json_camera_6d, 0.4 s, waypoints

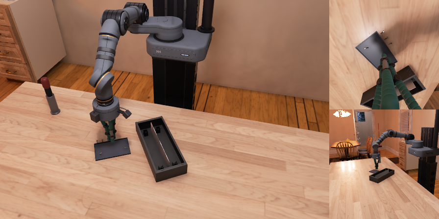R -225 121 1162, 0 77 64, -39 -59 71, 5. Base. Camera 886, -1 -77 -64
{"arm": {"position": [-0.225, 0.121, 1.162], "rotation": [-0.920, 0.249, -0.302, -0.392, -0.588, 0.708], "gripper": 0.005}, "base": [0.000, 0.000, 0.000]}

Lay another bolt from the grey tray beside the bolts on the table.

{"arm": {"position": [-0.228, 0.106, 1.186], "rotation": [-0.953, -0.191, 0.237, 0.304, -0.612, 0.730], "gripper": 0.000}, "base": [0.000, 0.000, 0.000]}
